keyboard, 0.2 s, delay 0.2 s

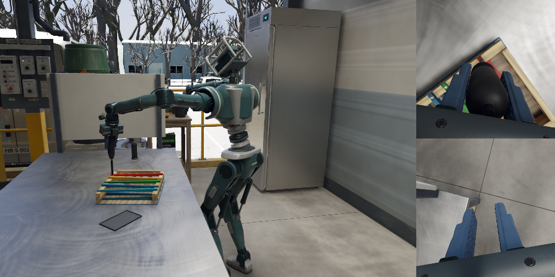R -186 345 2401, -23 93 30, 78 -1 63, 24. L -513 404 1559, -17 97 18, 74 1 67, 36. Base. Camera 1387, 0 22 97, 100 -1 0

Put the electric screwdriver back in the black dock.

L> r11 s1 x34
